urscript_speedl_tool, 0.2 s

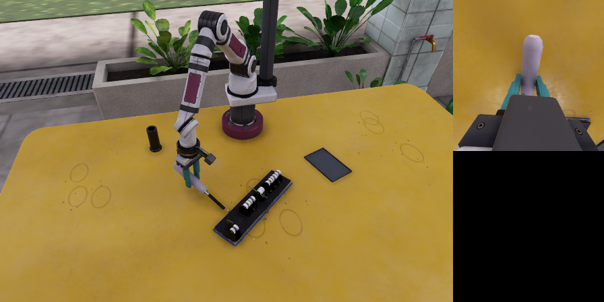R -131 810 735, -2 100 5, 64 -2 77, 29. Camera 860, -2 68 73, 100 2 0

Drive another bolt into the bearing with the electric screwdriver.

speedl(in_tool([-0.019, 0.008, 0.011, 0.00, 0.00, 0.00]), a=5)
rq_move(255)
